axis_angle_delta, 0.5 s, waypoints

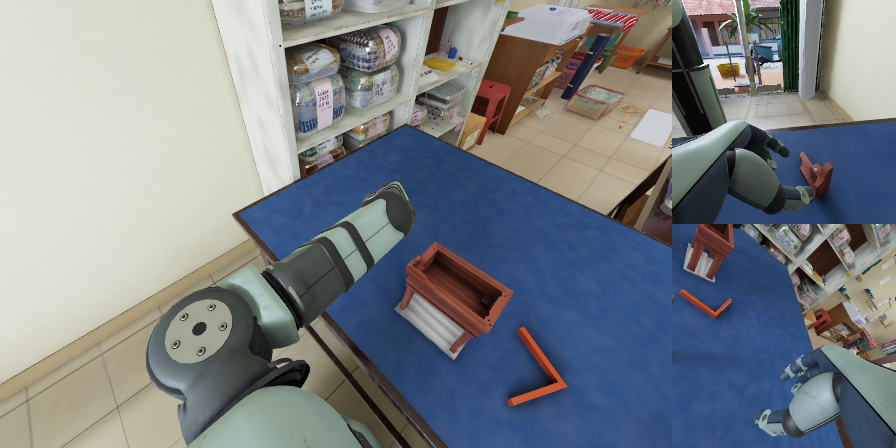R 524 -501 1081, 0 1 -100, 71 71 0, 26, tips 13 13 105, 12 66 106, 5 36 62, -8 34 55. L 425 405 819, -20 68 -70, 96 28 0, 27, tips 13 -12 105, 13 -66 105, 5 -37 62, -8 -34 55. Base. Head 48 48. Camera 108 57 1437, 44 50 -74, 75 -67 0

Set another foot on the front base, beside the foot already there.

right position: 0.0 0.0 0.0; gripper: 2.6; thumb: 0.0 0.0 0.0; index: 0.0 -0.1 0.0; middle: 0.0 0.0 0.0; ring: 0.0 0.0 0.0
left position: -1.0 3.2 -3.3; rotation: -0.49 -0.22 -0.84 0.5; gripper: 2.7; thumb: 0.0 -0.1 0.0; index: 0.0 0.1 0.0; middle: 0.0 0.0 0.0; ring: 0.0 0.0 0.0
base: 0.0 0.0 0.0
head: -0.1 0.0
